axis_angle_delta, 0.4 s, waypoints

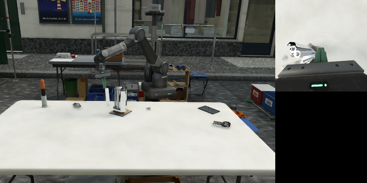R 424 -565 976, 51 8 -86, 0 -100 -9, 0. Base. Camera 2185 -789 1518, -92 25 -31, 25 97 2

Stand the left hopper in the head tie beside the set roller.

position: -0.6 0.7 -0.4; rotation: 0.53 -0.44 -0.72 14.3
base: 0.0 0.0 0.0
